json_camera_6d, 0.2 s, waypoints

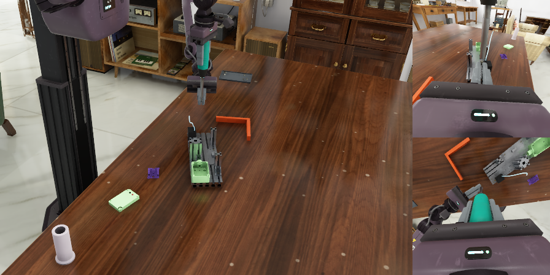R -10 -265 1477, -4 84 54, -43 47 -77, 36. L -18 -132 1576, -1 70 -71, -100 -4 -2, 2. Base. Camera 873, 4 -84 -54
{"right": {"position": [-0.010, -0.265, 1.477], "rotation": [0.902, 0.265, -0.342, -0.430, 0.474, -0.768], "gripper": 0.036}, "left": {"position": [-0.018, -0.132, 1.576], "rotation": [0.038, -0.710, -0.703, -0.999, -0.036, -0.017], "gripper": 0.002}, "base": [0.000, 0.000, 0.000]}

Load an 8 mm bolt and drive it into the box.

{"right": {"position": [-0.011, -0.266, 1.476], "rotation": [0.902, 0.265, -0.342, -0.430, 0.474, -0.768], "gripper": 0.026}, "left": {"position": [-0.017, -0.132, 1.575], "rotation": [0.039, -0.710, -0.704, -0.999, -0.038, -0.017], "gripper": 0.000}, "base": [0.000, 0.000, 0.000]}
